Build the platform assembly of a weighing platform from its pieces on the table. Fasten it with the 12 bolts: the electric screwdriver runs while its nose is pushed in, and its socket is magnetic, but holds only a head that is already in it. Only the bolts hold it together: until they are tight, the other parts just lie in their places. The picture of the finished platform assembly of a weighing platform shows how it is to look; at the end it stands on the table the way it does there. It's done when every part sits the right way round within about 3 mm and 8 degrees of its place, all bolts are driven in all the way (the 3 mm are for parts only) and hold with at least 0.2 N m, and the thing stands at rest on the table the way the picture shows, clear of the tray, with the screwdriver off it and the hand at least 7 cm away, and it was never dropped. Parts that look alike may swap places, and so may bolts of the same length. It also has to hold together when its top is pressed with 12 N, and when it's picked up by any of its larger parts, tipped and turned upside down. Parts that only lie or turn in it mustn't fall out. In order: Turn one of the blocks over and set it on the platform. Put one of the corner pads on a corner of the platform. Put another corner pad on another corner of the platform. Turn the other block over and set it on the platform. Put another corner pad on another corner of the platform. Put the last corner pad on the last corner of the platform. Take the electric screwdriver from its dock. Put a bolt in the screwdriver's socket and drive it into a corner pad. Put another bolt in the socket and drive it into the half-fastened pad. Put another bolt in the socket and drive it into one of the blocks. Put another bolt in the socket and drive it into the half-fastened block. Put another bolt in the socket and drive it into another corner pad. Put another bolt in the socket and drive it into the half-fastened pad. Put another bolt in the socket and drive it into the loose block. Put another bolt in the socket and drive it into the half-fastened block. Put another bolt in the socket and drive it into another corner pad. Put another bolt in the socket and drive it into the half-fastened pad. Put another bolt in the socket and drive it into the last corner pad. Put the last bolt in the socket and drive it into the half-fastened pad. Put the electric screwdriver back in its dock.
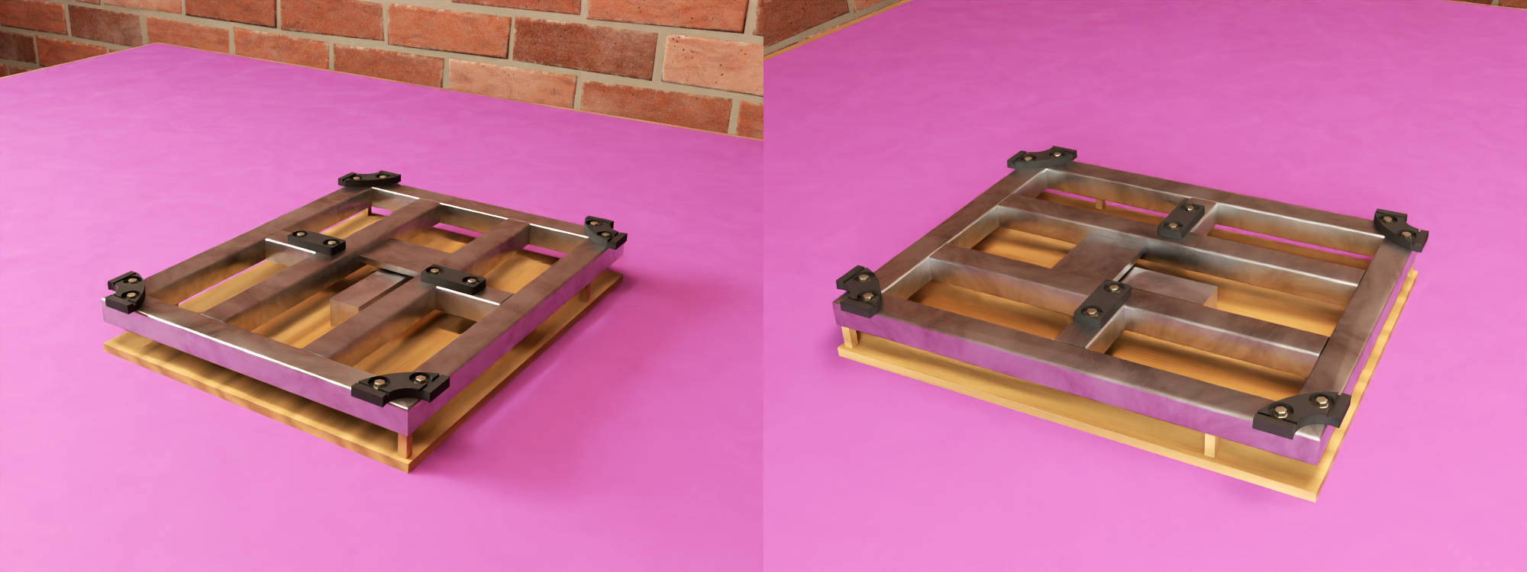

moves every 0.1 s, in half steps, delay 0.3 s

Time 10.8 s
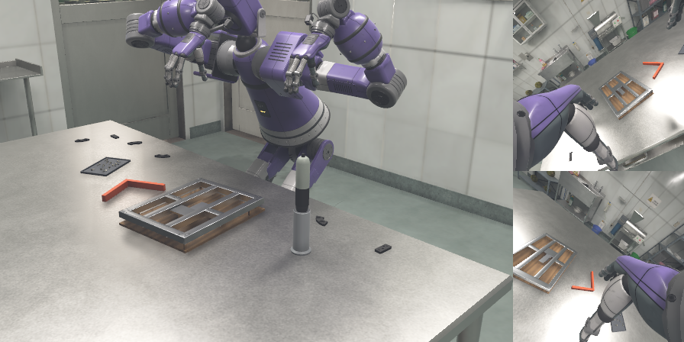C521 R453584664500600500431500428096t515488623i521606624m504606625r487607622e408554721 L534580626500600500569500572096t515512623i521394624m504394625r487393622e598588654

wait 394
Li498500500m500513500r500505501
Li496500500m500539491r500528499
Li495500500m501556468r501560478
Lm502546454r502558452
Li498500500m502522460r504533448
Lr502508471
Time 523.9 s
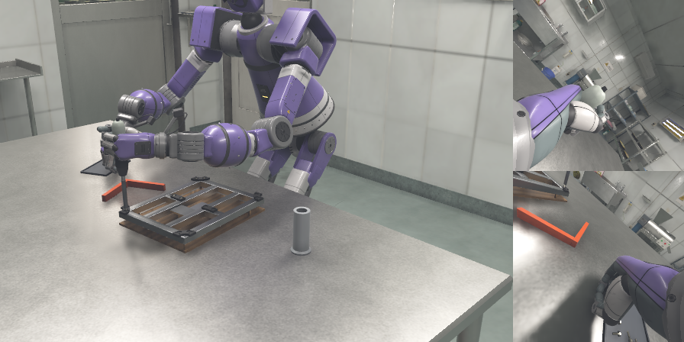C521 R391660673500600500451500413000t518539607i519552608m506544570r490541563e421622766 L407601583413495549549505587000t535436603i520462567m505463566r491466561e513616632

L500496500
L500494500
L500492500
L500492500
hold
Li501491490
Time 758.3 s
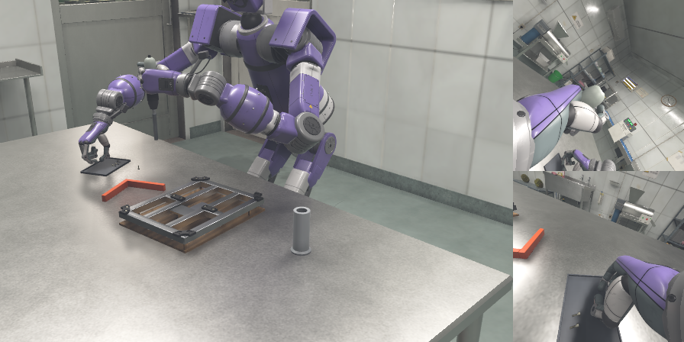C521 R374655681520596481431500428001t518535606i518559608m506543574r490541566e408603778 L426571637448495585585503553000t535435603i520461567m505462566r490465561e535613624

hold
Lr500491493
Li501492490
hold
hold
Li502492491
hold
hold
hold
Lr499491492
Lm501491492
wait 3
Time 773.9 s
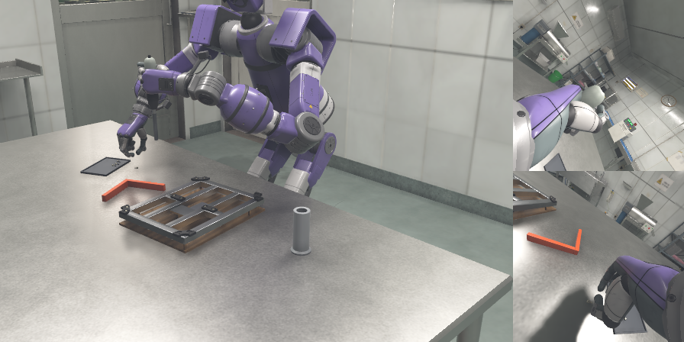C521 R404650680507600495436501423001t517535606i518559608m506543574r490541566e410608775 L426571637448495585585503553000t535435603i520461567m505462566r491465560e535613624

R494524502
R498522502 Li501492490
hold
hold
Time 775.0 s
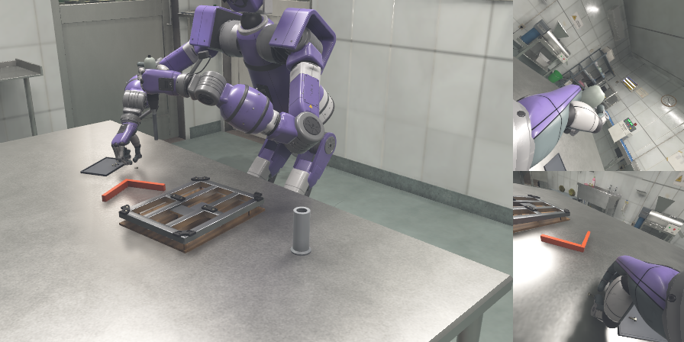C521 R402657682524596486448500414001t517535606i518559608m506543574r490541566e410601784 L426571637448495585585503553000t535435603i521461567m506462566r491465560e535613624

Li501492491
R504502498
R510508492 Lm500491492r498491493
R514514488500500498500
R508516492
R502514498 Li501492491
R500512500
R500508500
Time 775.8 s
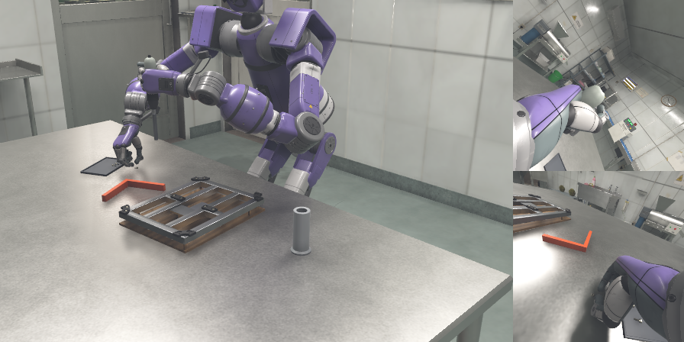C521 R403658680524596486448500414001t517535606i518559608m506543574r490541566e410603783 L426571637448495585585503553000t535435603i520461567m505462566r490465561e535613624

Lr500490493
hold
Rt500505500i500496500
Ri500495500
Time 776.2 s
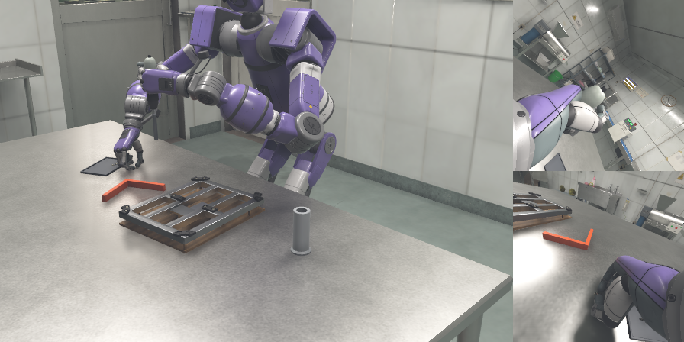C521 R404661680524596486448500414001t517535606i518559608m506543574r490541566e411605782 L426571637448495585585503553000t535435603i520461567m505462566r490465561e535613624

Rt500505500i501495500
Rt500503500i501495500
Rt500498500i500499500 Li500492491
Rt500499499i500499499m500500499r500500499
Rt500501499i500498499m500500498r500500498
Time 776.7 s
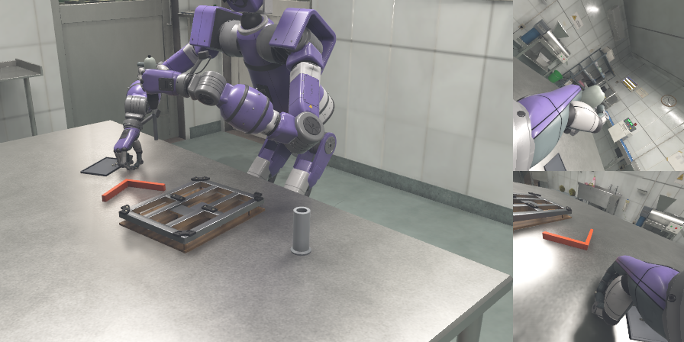C521 R404661680524596486448500414000t517540606i519555608m506543574r490541566e411605782 L426571637447495585585503553000t535435603i520461567m505462566r491465561e535613624

Rt500501500
Rm500500498r500500498
hold
Li501492490
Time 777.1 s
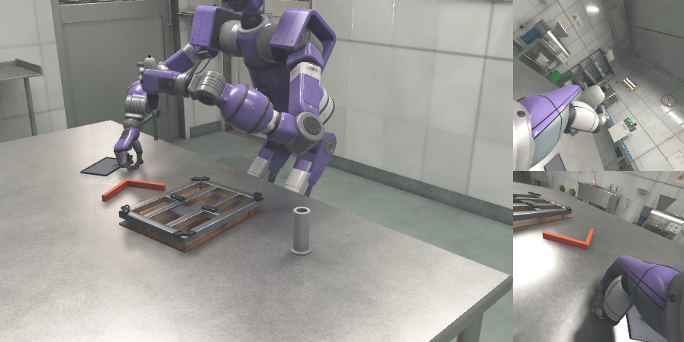C521 R404661680524596486448500414000t517539605i519553607m506543573r490541565e411605782 L426571637447495585585503553000t535435603i520461567m505462566r491465561e535613624

R500490502 L508494498502502504500
R500474500 L520490494504506510500
R504452492496500494500 L530486492512512518500
R510438480492498484500 L538482489520516526500
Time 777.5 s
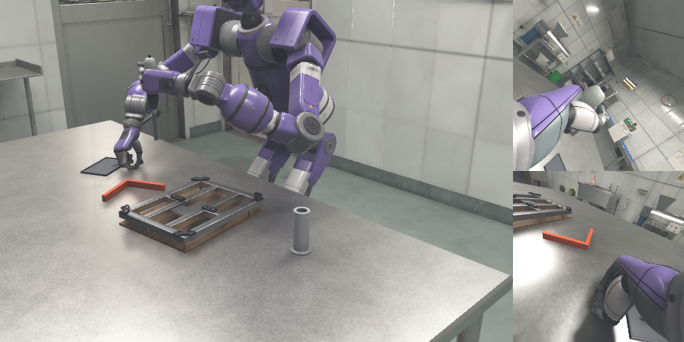C521 R404661680525596486448501414000t517539606i519553608m506543571r490541563e411605782 L426571637448495585585503552000t535435603i520461567m505462566r491465561e535613624

R519436462486498470500 L540480489520516528500i502492491
R529444442479498458500 L536482490516514524500
R537458425475498448500 L532484492510510516500
R539472419473498444500 L526486494
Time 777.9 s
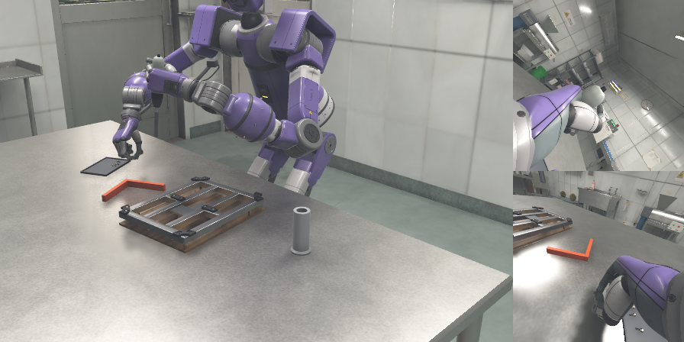C521 R405650677532593482449501414000t517539606i519553608m506543571r490541563e409602782 L433567635457478588588511546000t535435603i520461567m505462566r491465561e534619629

R541482417475498444500 L516492496
R545486415475498444500 L506496498500502500500r498491492
R545490419475500444500
R545492421475500442500
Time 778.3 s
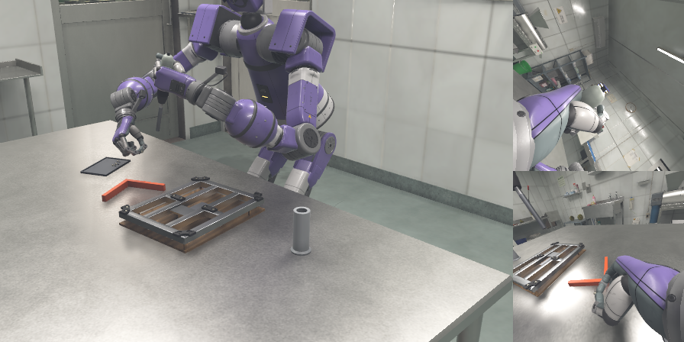C521 R413641663560574470451504413000t517539606i519553608m506543571r490541563e409608773 L439564633464468588589516542000t535435603i520461567m505462566r491465561e534623634

R539496431477500446500 Li501492491
R533496442479500450500
R527496456485500462500 Lr499490493
R522498464492498476500
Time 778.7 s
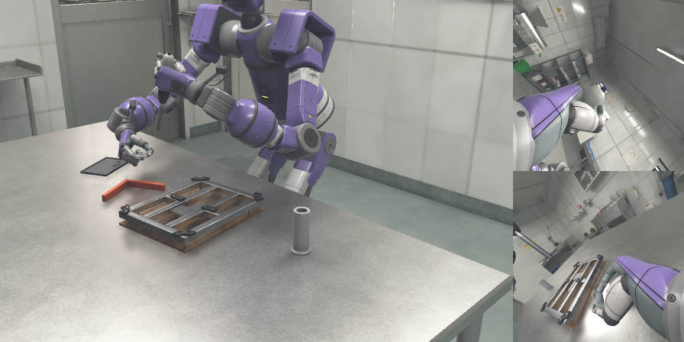C521 R425637642586530460456508411000t517539606i519552608m506543571r490541563e417620756 L440564633465468588590516541000t535435603i520461567m505462566r490465560e534622633

R512498478496500488500 Lr500490493
hold
R502500500
hold
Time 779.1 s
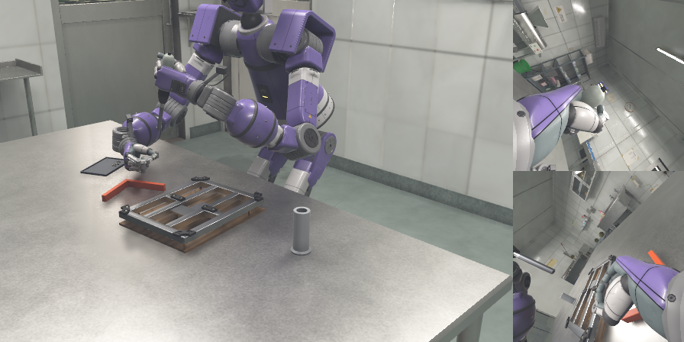C521 R430635633591504459459510409000t517539606i519552608m506543571r490541563e426627743 L440564633465468588590516541000t535435603i520461567m505462566r490465560e534622633

Rt500502499 Li500492491
hold
hold
hold
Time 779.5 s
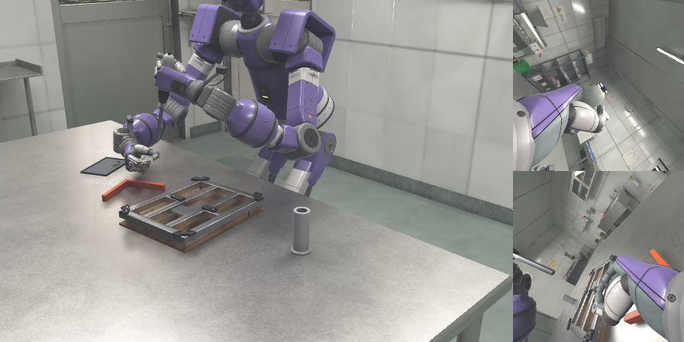C521 R431635632591503458458510410000t517539606i519552608m506543571r490541563e427628742 L440564633465468588590516541000t535435603i520461567m505462566r491465560e534622633

hold
hold
Li501492491
hold
hold
hold
hold
Lr498490493
Li502492491
hold
hold
hold
Lr499490493
hold
hold
Lr500490493
Li501492491
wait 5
Li500492491
hold
Lr499490493
hold
hold
hold
hold
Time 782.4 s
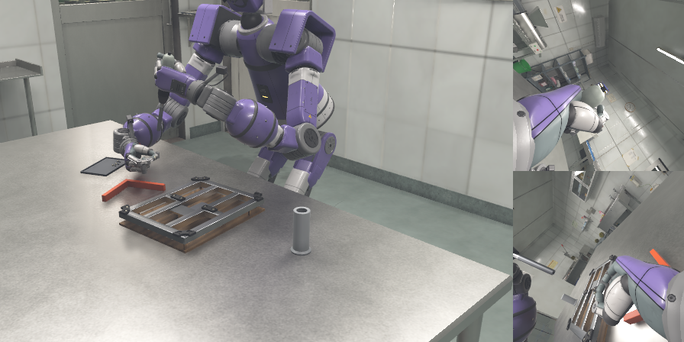C521 R431635632591503458458510410000t517540606i519553608m506543571r490541563e427628742 L440564633465468588590516541000t535435603i520461567m505462566r490465560e534622633

Li501492491
Lr498491493
hold
hold
hold
Li502492491
hold
Lr500490493
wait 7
Li501492491
hold
L498512504
L494528508498502500500m501491493
R500500500498498502500 L492542512498506502500i500492491
R500500500498498506500 L494548516496510502500
R500498500498498506500 L494550516496512502500m500491493
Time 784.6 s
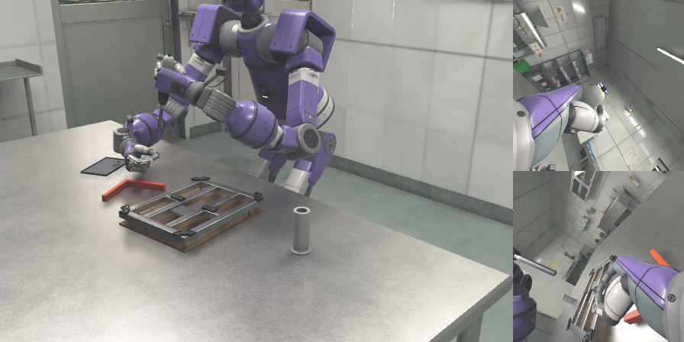C521 R431635632591503458458510410000t517540606i519553608m506543571r490541563e427628742 L440566633465468588590516541000t535435603i520461567m505462566r491465560e534623634

R498498500498498504500 L496548514496512502500
R498500500498500504500e492496500 L496542512496510502500
L496530510
L496518508i501492490
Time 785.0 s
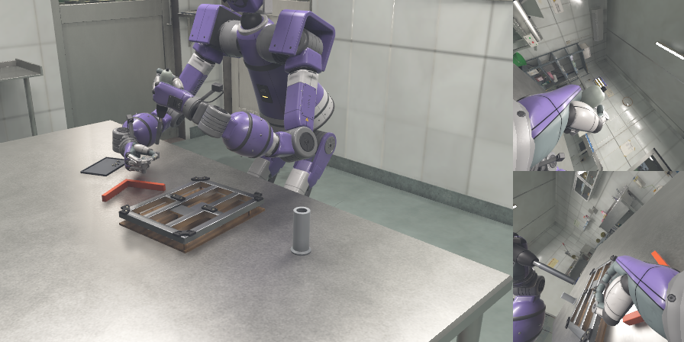C521 R431635632591505460459508409000t517540606i519553608m506543571r490541563e426628742 L439575636471469590592518535000t535435603i520461567m506462566r491465561e532626638

L498506502498502500500m499491492
hold
Lr498491493
hold
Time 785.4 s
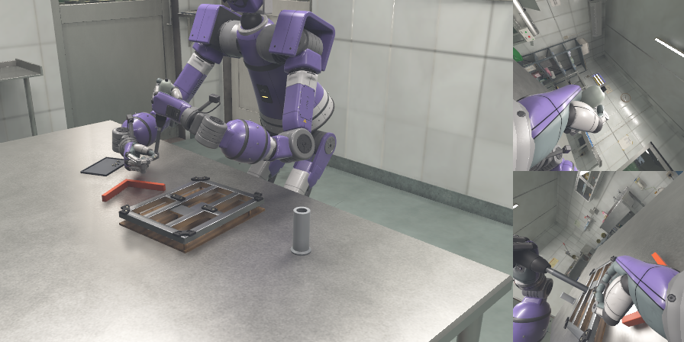C521 R430635632591507460459507409000t517540606i519553608m506543571r490541563e425627742 L438582638476469592593519531000t535435603i520461567m506462566r491465561e530628641

hold
hold
Li502492491
Lr500490493
hold
hold
hold
hold
hold
Li501492491
Lm501491492
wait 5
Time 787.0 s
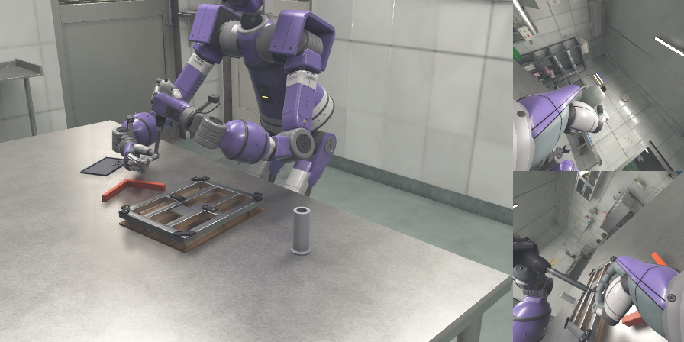C521 R430635632591507460459507409000t517540606i519553608m506543571r490541563e425627742 L438582638476469592593519530000t535435603i520461567m506462566r491465561e530628641

Lm499491493
Li500492491
hold
hold
hold
Lm500491492
hold
Li501492491
hold
hold
hold
Li502492491
hold
Lr498491492
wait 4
Li501492491r499490493
hold
Lr500490493
hold
hold
hold
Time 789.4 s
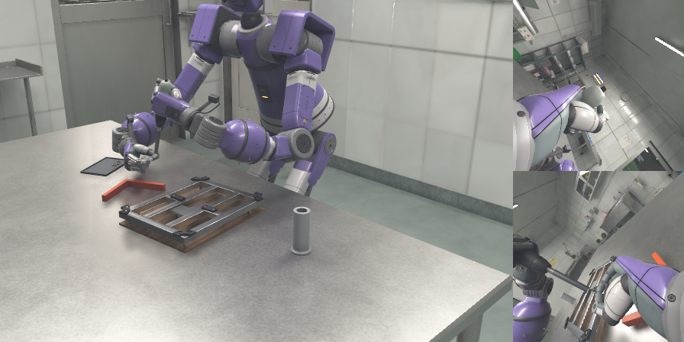C521 R430635632591507460459507409000t517540606i519553608m506543571r490541563e425627742 L438582638476469592593519530000t535435603i520461567m505462566r491465560e530628641

hold
hold
hold
Li500492491
hold
hold
Lm501491493
hold
hold
Li501492491
Lm500491492
hold
hold
hold
Lm499491492
Li502492491r498490493
hold
hold
hold
Lr499490493
hold
hold
Lm500491493
Li501492491r500490493
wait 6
Li500492490
Lm500491492
Lr499490493
hold
hold
hold
Li501492491
hold
hold
hold
hold
hold
Lr498490493
R502496500502496500500 Li502492491
R504488498504492498500
R504486496506492496500
R502490498 Lr499490493
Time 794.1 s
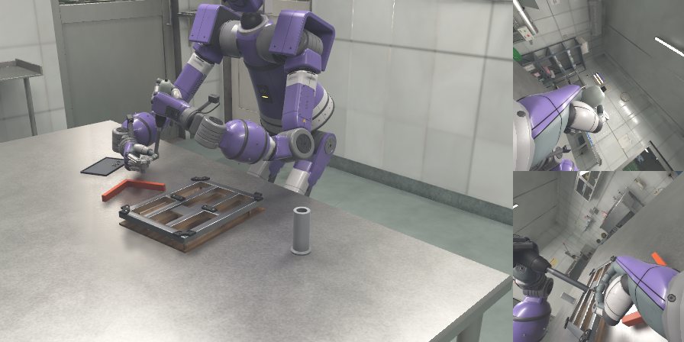C521 R430635632591507460459507409000t517540606i519553608m506543571r490541563e425627742 L438582638476469592593519530000t535435603i520461567m505462566r490465560e530628641

R502494500
R502494500
R502496500498502500500 Li501492491
R500496500498506502500 Lr500490493
